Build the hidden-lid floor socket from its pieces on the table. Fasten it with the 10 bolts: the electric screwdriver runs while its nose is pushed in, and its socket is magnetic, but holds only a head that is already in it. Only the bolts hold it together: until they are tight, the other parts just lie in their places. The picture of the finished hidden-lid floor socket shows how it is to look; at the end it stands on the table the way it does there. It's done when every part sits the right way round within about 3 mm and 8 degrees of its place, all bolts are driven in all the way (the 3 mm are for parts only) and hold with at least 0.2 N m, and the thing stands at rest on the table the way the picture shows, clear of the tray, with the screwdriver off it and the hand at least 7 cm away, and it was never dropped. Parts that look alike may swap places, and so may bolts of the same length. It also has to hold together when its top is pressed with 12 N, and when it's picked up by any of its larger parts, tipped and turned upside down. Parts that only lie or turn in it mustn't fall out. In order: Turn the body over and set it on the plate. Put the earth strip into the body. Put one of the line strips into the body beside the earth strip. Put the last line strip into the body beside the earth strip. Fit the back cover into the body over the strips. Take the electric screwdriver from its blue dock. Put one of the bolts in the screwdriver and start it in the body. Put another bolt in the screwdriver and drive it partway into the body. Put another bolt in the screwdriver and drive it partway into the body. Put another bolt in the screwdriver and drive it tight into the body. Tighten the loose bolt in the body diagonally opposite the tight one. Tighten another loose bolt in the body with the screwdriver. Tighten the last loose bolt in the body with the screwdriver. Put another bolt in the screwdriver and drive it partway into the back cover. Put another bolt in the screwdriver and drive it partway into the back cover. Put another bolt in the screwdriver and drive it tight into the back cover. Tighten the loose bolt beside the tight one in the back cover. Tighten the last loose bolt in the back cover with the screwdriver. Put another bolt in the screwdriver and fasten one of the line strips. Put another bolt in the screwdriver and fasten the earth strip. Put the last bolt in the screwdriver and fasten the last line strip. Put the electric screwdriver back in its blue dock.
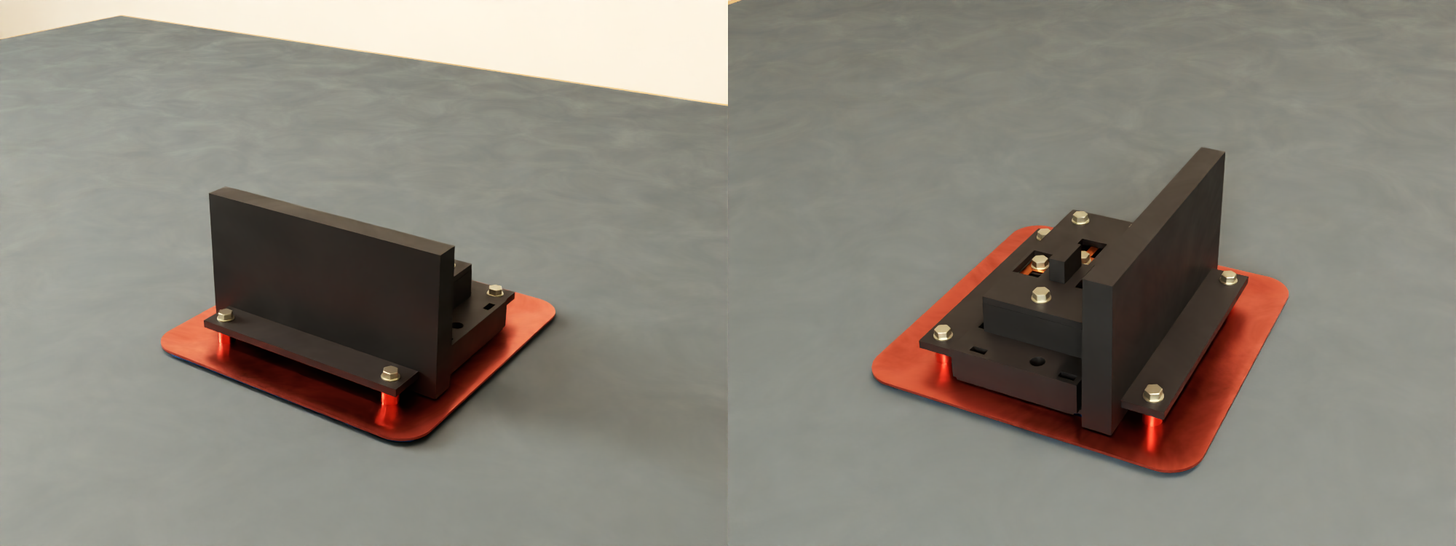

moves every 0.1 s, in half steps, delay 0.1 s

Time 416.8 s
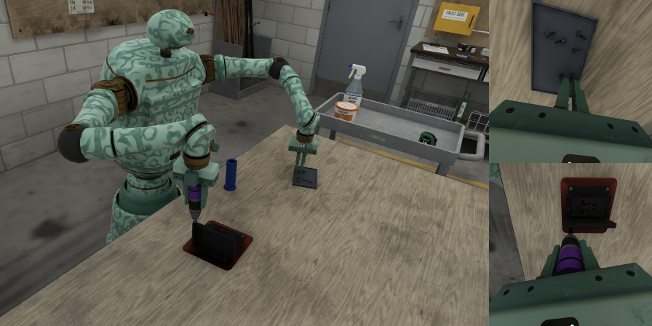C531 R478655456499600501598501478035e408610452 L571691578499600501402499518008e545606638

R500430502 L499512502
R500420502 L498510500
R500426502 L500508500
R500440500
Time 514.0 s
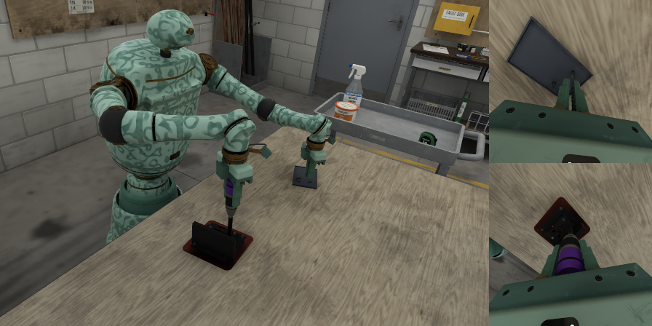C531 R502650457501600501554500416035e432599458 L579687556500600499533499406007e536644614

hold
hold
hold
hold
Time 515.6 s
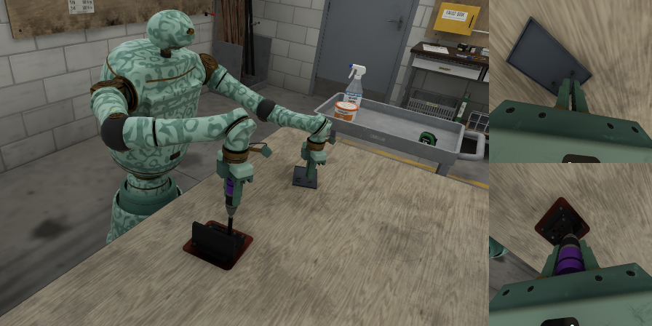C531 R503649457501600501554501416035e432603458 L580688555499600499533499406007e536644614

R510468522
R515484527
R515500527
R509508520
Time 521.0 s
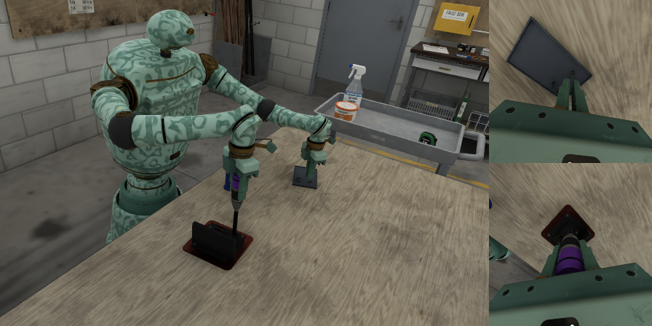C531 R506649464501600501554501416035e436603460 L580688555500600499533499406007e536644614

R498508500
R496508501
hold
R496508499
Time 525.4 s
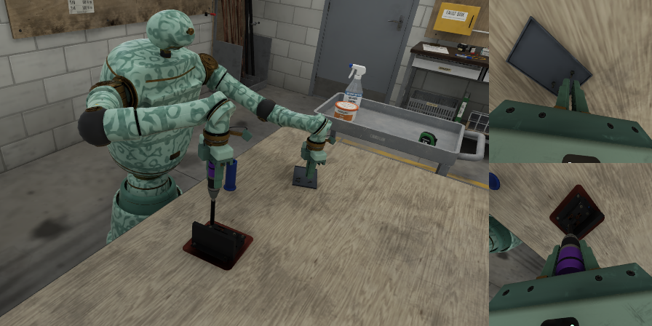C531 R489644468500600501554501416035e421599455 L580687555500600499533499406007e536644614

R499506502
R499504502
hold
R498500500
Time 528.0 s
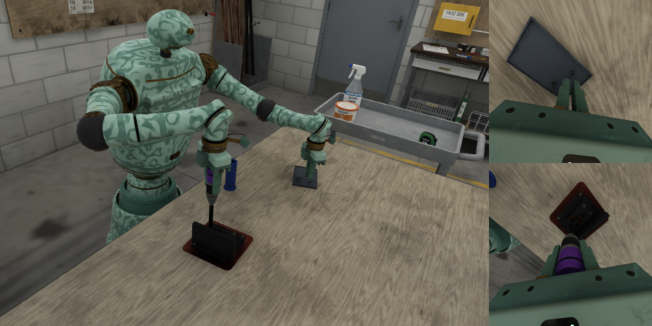C531 R488649469500600501554501416035e420602454 L580688555500600499533499406007e535644614

hold
R500510500
R500512500
hold
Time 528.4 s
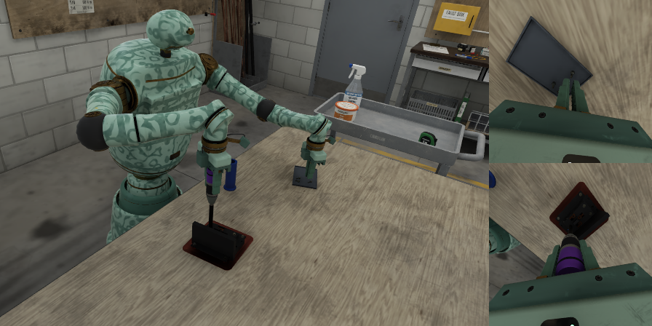C531 R488650469500600501554501416035e420602454 L579688555500600499533499406007e535644614

hold
hold
hold
hold
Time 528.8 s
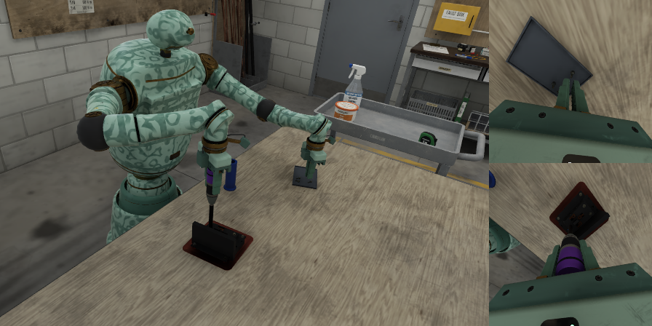C531 R488650469500600501554501416035e420602454 L579688555500600499533499406007e535644614

R498512500
hold
hold
hold
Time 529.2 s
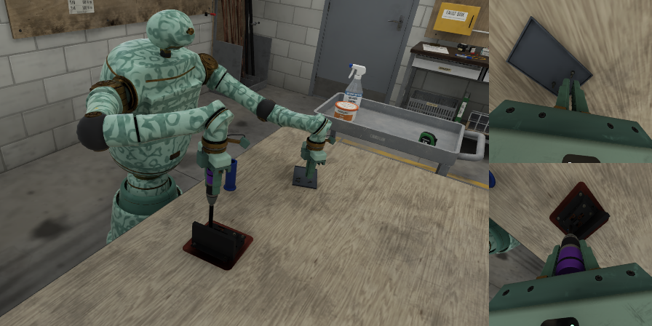C531 R488650469500600501554501416035e420602454 L579687555500600499533499406007e535644614

hold
hold
hold
hold
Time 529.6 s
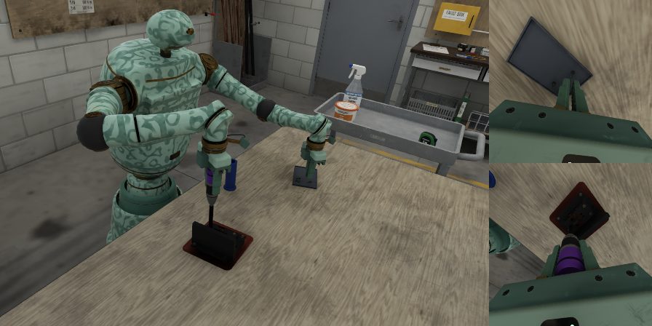C531 R488650469500600501554501416035e420602454 L579687555500600499533499406007e536644614

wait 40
L500504498
R498504499 L500508498500502500500
R498498499 L500514500
R498492499 L500518500500502500500
R498484500 L498520500
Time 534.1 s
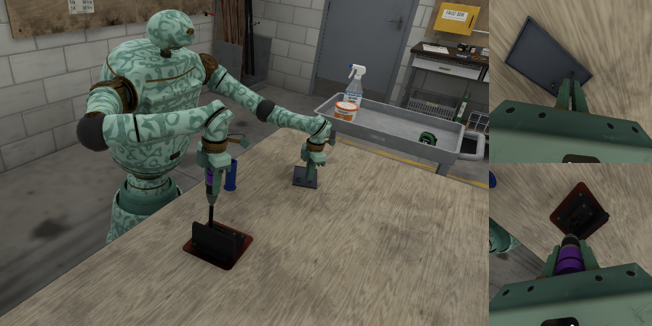C531 R488649469500600502554501416035e420602454 L580689555499600499532499405007e535645614

R498470500 L499518502500502500500
R499450502 L500512502
R499438504 L500510502
R499440502 L498508500
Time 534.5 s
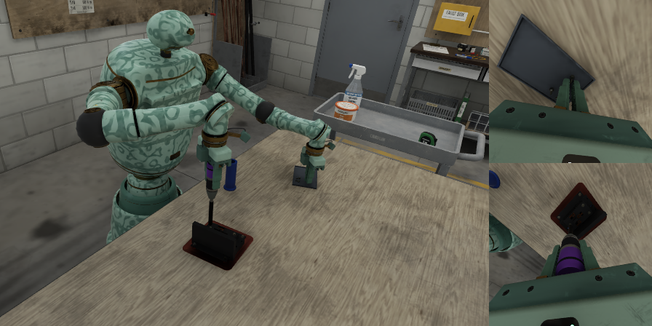C531 R488644469500600502554501416035e420599454 L580693555499600499531499405007e534646613

R500448500 L499506502
R500468500 L499502502
hold
hold
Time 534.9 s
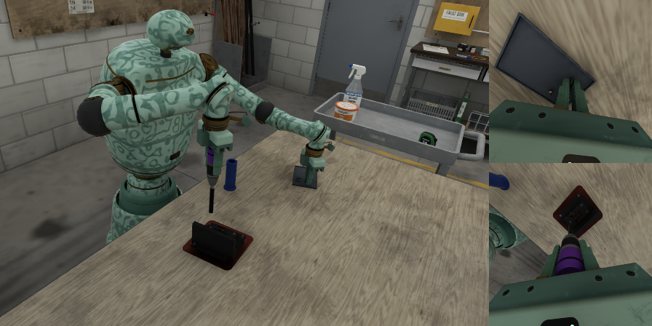C531 R488634469500600501554501416035e421593456 L580694555499600499531499405007e534647613

R499498502 L500502500500500500493
hold
hold
hold
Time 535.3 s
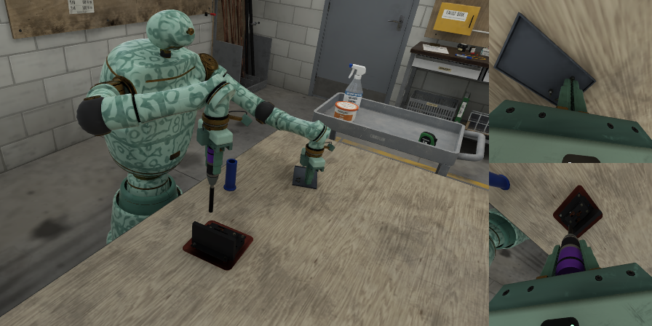C531 R488633469500600501554501416035e421592456 L580694555499600499531499405003e534647613

hold
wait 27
L499500502
R500496502500502500500 L499494502
R501496504500506500500 L496486501500498500500
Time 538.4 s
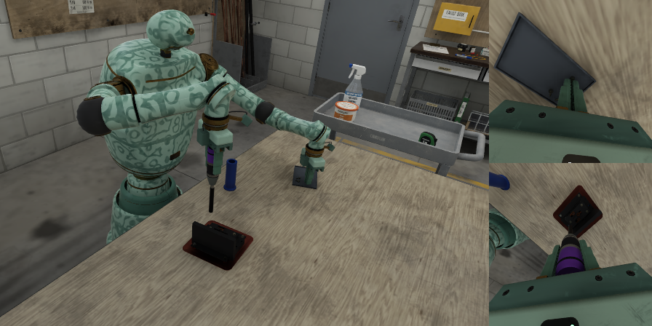C531 R488633469500600501554501416035e421593456 L580694555499600499531499405003e534647613

R502494508500510500500 L491476496497490503500
R503494512500512500500 L483472492494480508500
R504492515500516500500 L473476482491464515500
R504492517500520500500 L460482471489450521500
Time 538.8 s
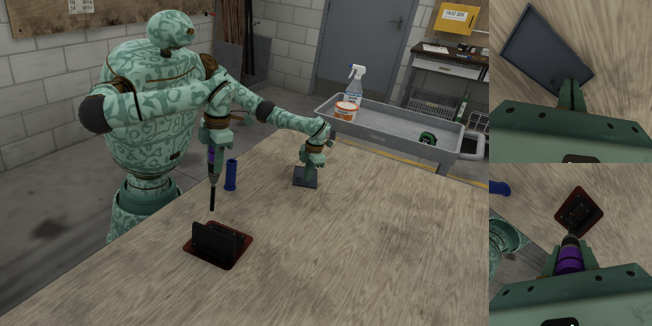C531 R489633471500600502546502411035e421591456 L577690554496600495541497409003e535646614

R505492519500524500500 L450488465489440528500
R506490523500526498500 L445492463488432532500
R507488527500530498500 L443492463491430537500
R509490529500532500500 L443490463494432541500
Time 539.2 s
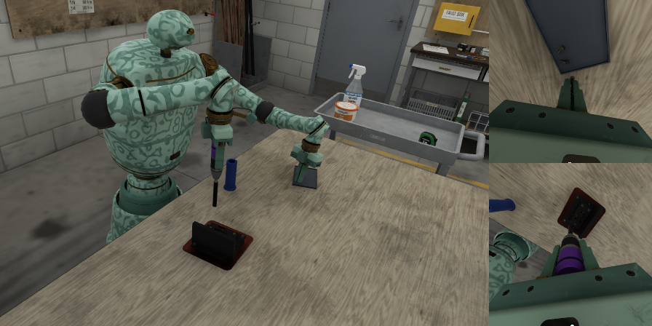C531 R491632476501600501529501404035e423589458 L567688547481596481578504438003e534647615

R509490529500534500500 L442492461496434542500
R507490529500534500500 L442492461499434546500
R507488529500534500500 L445490463502438547500
R509488529500534500500 L444490461505440550500
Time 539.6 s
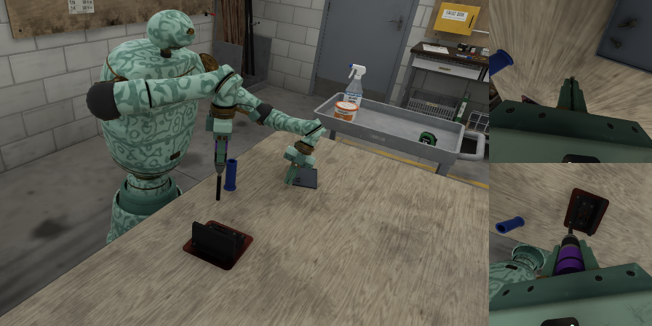C531 R493630482500600501504501400035e426584460 L556686539464587466593531482003e533649616

R510488530500534500500 L444490461507442552500
R510488530500534500500 L444486461512446555500
R509488529500534498500 L444488461514448556500
R509488527500532498500 L444490461515450558500
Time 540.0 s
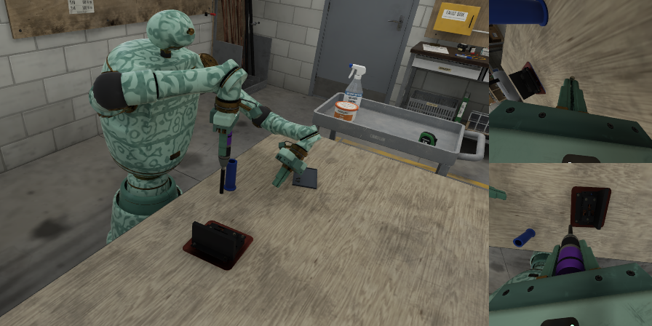C531 R496628489501600501478501403035e429579463 L544685531450573454573565522003e531653616

R507488527500532500500 L443488463518454561500
R507488527500532500500 L445486465518458563500
R506492523502528500500 L446488466520462563500
R505496519500524500500 L446488466523466564500
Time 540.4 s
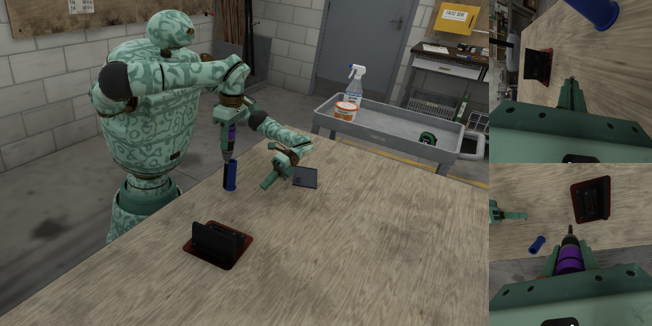C531 R498626495501600500455501411035e431574467 L531683523438554443525582551003e528657615

R504500517500522500500 L446488466526468568500
R502502516500518498500 L450488465526472568500e472526487
R501506512500512498500 L450486465528478569500
R502508508500508500500 L450484465529482571500
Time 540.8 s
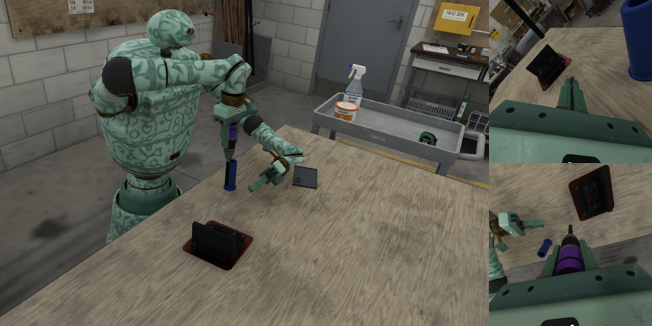C531 R500627498502600500442501419035e433572469 L519680516429531436471570566003e523662614

R501510506500506500500 L450488467530486569500
R499510504 L452488467530490569500
R499512502 L448486466527494565500
R498510500 L450488467523496558500e463524477
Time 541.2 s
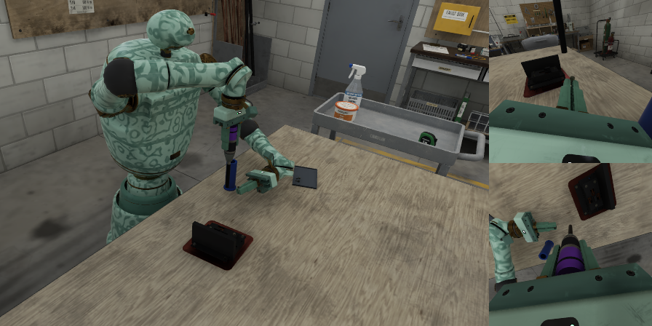C531 R500630499502600500439501421035e434572469 L507677508425508434438528573003e518666609

R498508500 L455490468517498543500e460522473
R499504502 L461492471511500528500
R499500502 L472494478505500513500
R500500502 L487498489
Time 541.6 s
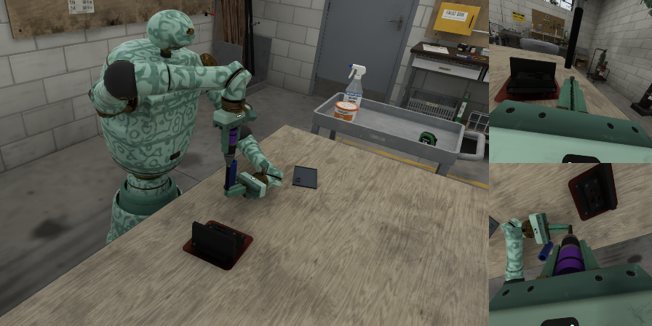C531 R500632499502600500439501421035e434574468 L498674501425493434433501575003e510670603

L493498496
L493496498
L493496498
L495498497
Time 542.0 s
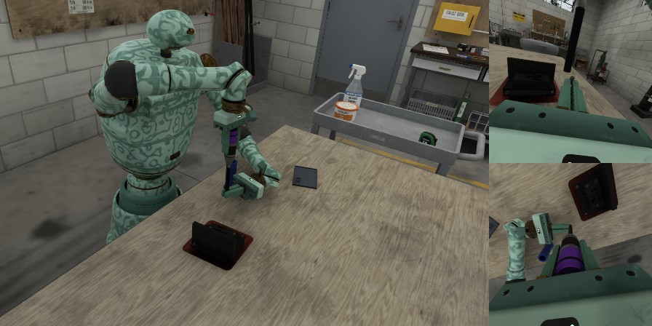C531 R500633499502600500439501421035e434574468 L496674500426493433433501574003e509670602

hold
hold
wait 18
R493498506
R490500509
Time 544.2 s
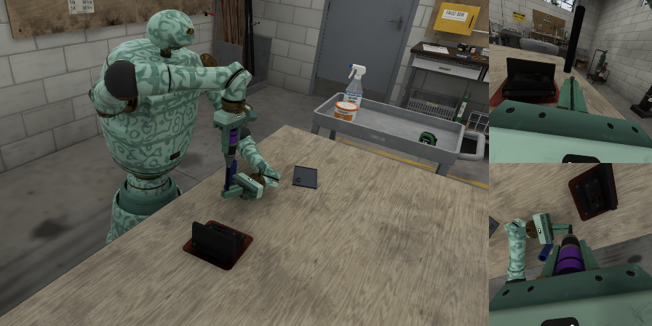C531 R500633499502600500439501421035e434574468 L496674500426493433433501574003e509670602

R488500511
R490500511
R494504508
R497506503
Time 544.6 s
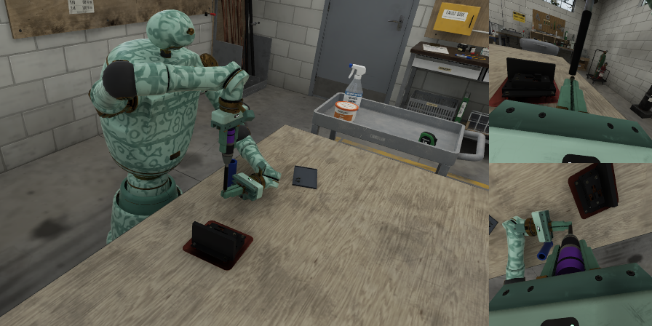C531 R498633501502600500439501421035e433574468 L496674500426493433433501574003e509670602

R498504500
R498502500 L498498500502500500500
R499502502 L500498502505500495500
L500496502510500489500
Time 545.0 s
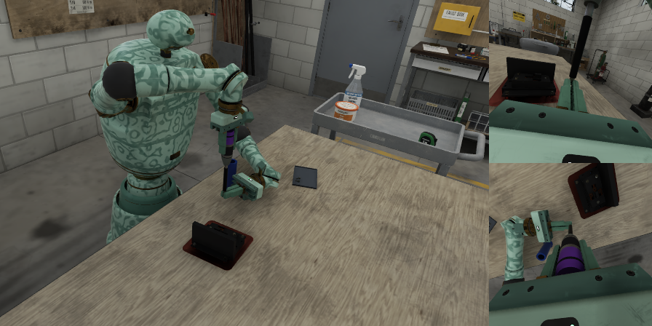C531 R498635502502600500439501421035e433574468 L496674500426494433433500574003e509670602

R499498502 L501496504514500484500
L503494505518500481500
L503496505519500479500
R499500502500500502500 L503498503517500479500
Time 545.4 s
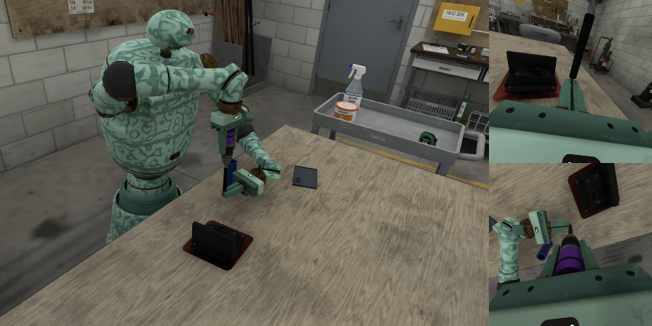C531 R498635502502600500439501421035e433574468 L496674500426510434433500574003e514667604

L500498502511500487500
L500496502
hold
R498500500
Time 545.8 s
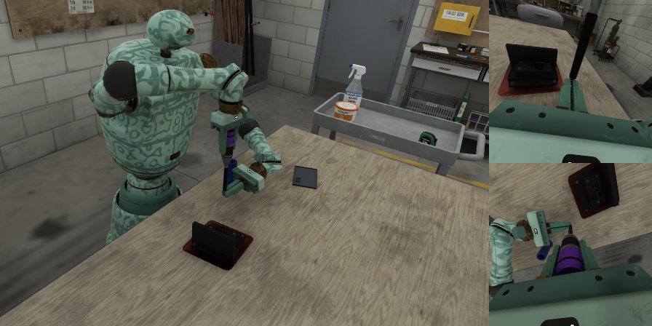C531 R498635502502600500439501421035e434574468 L497675501428524435433500574003e519664605

hold
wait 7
R499500502500496502500
R498500500500484502500
R498498500500470502500
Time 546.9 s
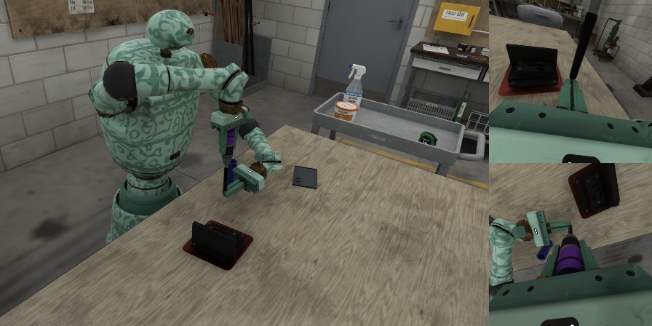C531 R498634502502600500440501420035e434574468 L497674501428524435433500574003e519664605

R496500501500454502500
R497500503500440502500
R498498500500430502500
R498498500500424502500
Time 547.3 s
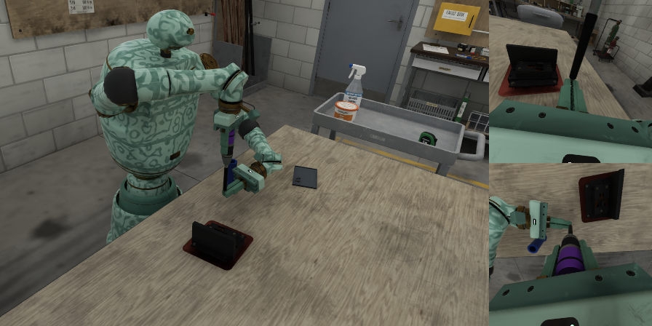C531 R498634502502600500469501405035e434578466 L497674501428524435433500575003e519664605

R498496500500422502500
R499496502500422502500
R499498502500430502500
R497498503500444502500
